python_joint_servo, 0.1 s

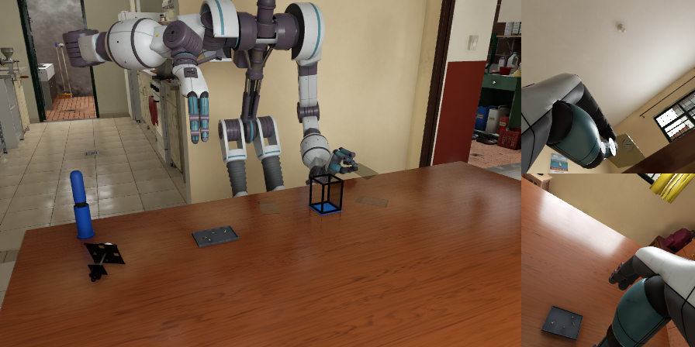R joints 66 80 -46 123 55 -70 53, 625 -422 294, 0 0 -100, 99 -16 0, 119, tips 21 -13 152, 30 130 154, 6 130 155. L joints -14 20 -15 102 33 69 -28, 402 255 40, 99 17 0, 0 0 -100, 0, tips 21 -48 152, 25 -64 155, 9 -54 84. Torso joints 501. Base. Camera 1623 -660 522, -87 36 -33, 38 92 0
right.servo_j([1.153, 1.396, -0.811, 2.142, 0.964, -1.222, 0.932])
right.gripper.move(0.119)
right.move_thumb(0.021, -0.013, 0.152)
right.move_index(0.030, 0.130, 0.154)
right.move_middle(0.006, 0.130, 0.155)
left.servo_j([-0.253, 0.343, -0.263, 1.776, 0.578, 1.211, -0.494])
left.gripper.move(0.000)
left.move_thumb(0.021, -0.048, 0.152)
left.move_index(0.025, -0.064, 0.155)
left.move_middle(0.009, -0.054, 0.084)
torso.move(0.501)
base.move(0.000, 0.000, 0.000)

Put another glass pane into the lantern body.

left.servo_j([-0.257, 0.344, -0.260, 1.790, 0.578, 1.205, -0.497])
left.move_thumb(0.023, -0.060, 0.148)
left.move_index(0.028, -0.050, 0.150)
left.move_middle(0.009, -0.054, 0.080)
